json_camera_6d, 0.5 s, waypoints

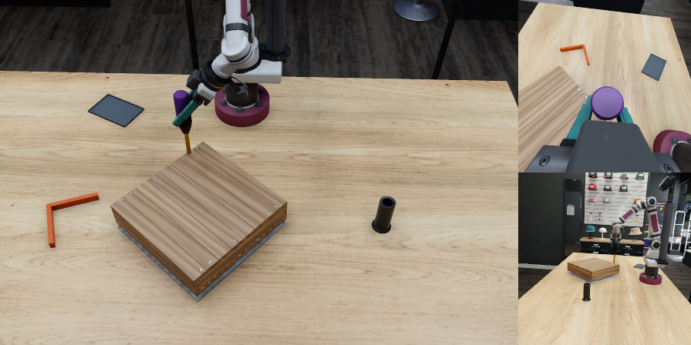R -196 -141 1279, -62 50 61, 5 -74 67, 36. Camera 1080, -1 -67 -74
{"arm": {"position": [-0.196, -0.141, 1.279], "rotation": [-0.787, -0.438, -0.436, 0.045, -0.745, 0.666], "gripper": 0.036}}

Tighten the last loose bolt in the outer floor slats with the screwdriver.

{"arm": {"position": [-0.196, -0.139, 1.282], "rotation": [-0.787, -0.436, -0.437, 0.040, -0.743, 0.668], "gripper": 0.001}}
